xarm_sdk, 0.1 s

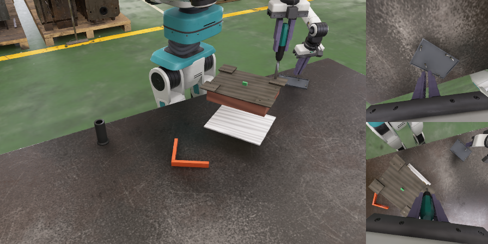R 536 -72 322, -1 2 -100, 65 76 1, 27. L 457 329 43, -26 16 -95, -52 -85 0, 8. Base. Camera 1045 -1125 802, -56 58 -59, 72 69 0
right.set_servo_cartesian([535.9, -72.2, 322.2, 179.7, -1.4, 139.4])
right.set_gripper_position(178)
left.set_servo_cartesian([456.5, 329.2, 42.5, -180.0, 17.8, -31.3])
left.set_gripper_position(53)
base.move(0.0, 0.0, 0.0)

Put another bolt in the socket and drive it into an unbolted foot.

right.set_servo_cartesian([536.6, -71.6, 323.2, 179.7, -1.4, 112.9])
right.set_gripper_position(0)
left.set_gripper_position(60)
base.move(0.0, -0.1, 0.0)
